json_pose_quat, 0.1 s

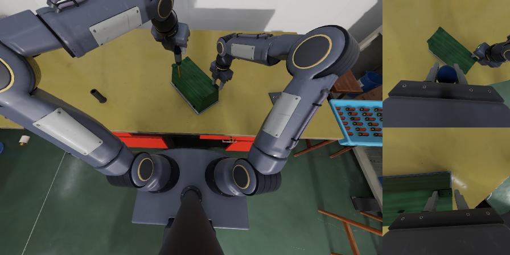R 526 -116 913, 0 0 -100, -77 -64 0, 41. L 509 78 1125, 46 -12 -88, -26 -97 0, 36. Base. Camera 32 3 1470, 39 2 -92, 5 -100 0
{"right": {"position": [0.526, -0.116, 0.913], "rotation": [0.001, 0.905, -0.426, -0.001], "gripper": 0.041}, "left": {"position": [0.509, 0.078, 1.125], "rotation": [0.032, 0.961, -0.127, 0.242], "gripper": 0.036}, "base": [0.000, 0.000, 0.000]}

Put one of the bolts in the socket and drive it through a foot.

{"right": {"position": [0.526, -0.116, 0.932]}, "left": {"position": [0.509, 0.078, 1.126], "gripper": 0.000}}
